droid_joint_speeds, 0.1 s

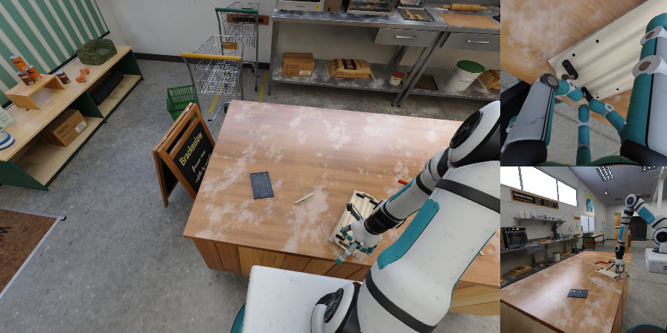R joints 29 36 133 14 11 68, 375 -159 49, 2 4 -100, -35 -94 -5, 16, tips 0 -16 133, 112 -36 130, 10 13 132, -9 13 133, -112 -36 130. Torso joints 720. Base. Camera 17 197 900, 61 9 -78, 15 -99 0

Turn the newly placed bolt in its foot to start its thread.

[-0.06, -0.03, -0.01, -0.33, 0.04, -1.55, 0.89, 0.000, 0.000, 0.000, 0.000, 0.000, 0.000, 0.000, 0.000, 0.000, 0.000, 0.000, 0.000, 0.000, 0.000, 0.000, 0.000, 0.000, 0.000, 0.00]
